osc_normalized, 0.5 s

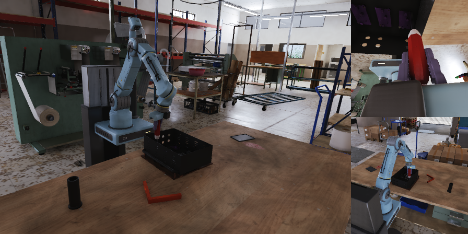R 504 -48 187, -20 -5 -98, 25 -97 0, 27. Base. Camera 1338 -778 559, -67 69 -28, 70 71 4

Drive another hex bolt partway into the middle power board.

[0.000, -0.001, 0.020, 0.000, 0.000, 0.000, 0.99, 0.000, 0.000, 0.000]
